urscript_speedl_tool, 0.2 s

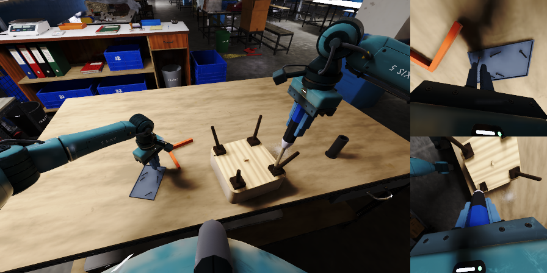R 240 290 346, -3 100 -1, -14 0 99, 32. L -199 551 420, 2 100 0, -54 1 -84, 8. Base. Head 2 43. Camera 591, 0 68 73, 100 0 0

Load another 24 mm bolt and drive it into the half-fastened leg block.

speedl(in_tool([-0.037, -0.009, 0.015, -0.03, -0.04, 0.00]), a=5) # right
rq_move(254) # right
speedl(in_tool([-0.006, -0.005, 0.002, -0.03, -0.02, 0.04]), a=5) # left
rq_move(234) # left
set_base([0.000, 0.000, 0.00])
set_head([0.00, 0.00])
